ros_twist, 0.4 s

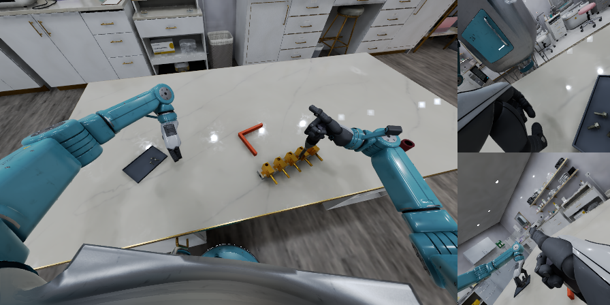R 473 -182 199, -51 86 -1, 86 51 5, 0, tips 64 96 79, 22 32 65, 5 29 63. L 465 246 37, -13 6 -99, 83 55 -8, 5, tips 18 -33 106, 18 -61 108, 6 -43 74. Base. Camera 163 7 533, 57 6 -82, 10 -100 0

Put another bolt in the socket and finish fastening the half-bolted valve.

right_twist: {linear: {x: 0.007, y: -0.004, z: 0.004}, angular: {x: 0.01, y: 0.03, z: -0.02}}
right_gripper: {position: 0.000}
right_thumb: {thumb_x: 0.000, thumb_y: 0.000, thumb_z: 0.000}
right_index: {index_x: 0.000, index_y: 0.000, index_z: 0.000}
right_middle: {middle_x: 0.000, middle_y: 0.000, middle_z: 0.000}
left_twist: {linear: {x: -0.002, y: 0.084, z: -0.015}, angular: {x: -0.12, y: -0.12, z: -0.64}}
left_gripper: {position: 0.005}
left_thumb: {thumb_x: 0.000, thumb_y: 0.000, thumb_z: 0.000}
left_index: {index_x: 0.000, index_y: 0.000, index_z: 0.000}
left_middle: {middle_x: 0.000, middle_y: 0.000, middle_z: 0.000}
cmd_vel: {linear: {x: 0.000, y: 0.000}, angular: {z: 0.000}}
